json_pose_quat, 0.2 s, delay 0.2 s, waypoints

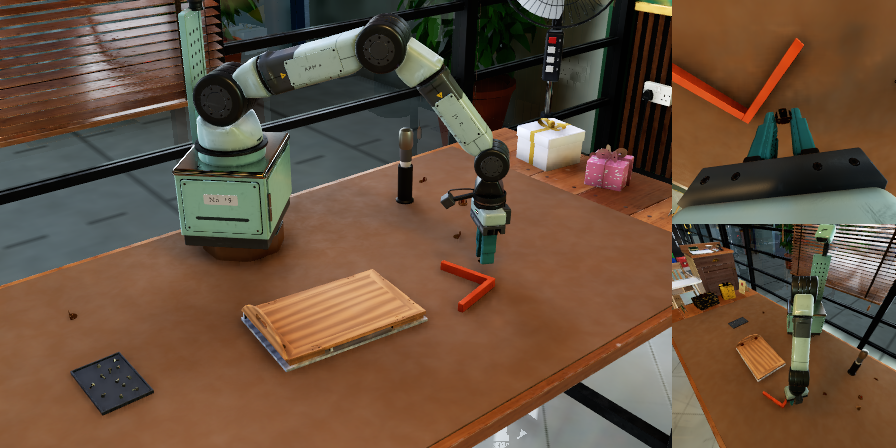R 569 -83 47, 0 0 -100, -27 96 0, 22. Camera 485 -1601 875, -14 88 -45, 99 15 -2
{"arm": {"position": [0.569, -0.083, 0.047], "rotation": [0.000, -0.138, 0.990, 0.001], "gripper": 0.022}}

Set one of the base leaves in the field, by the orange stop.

{"arm": {"position": [0.494, -0.138, 0.053], "rotation": [-0.001, -0.138, 0.990, 0.001], "gripper": 0.017}}
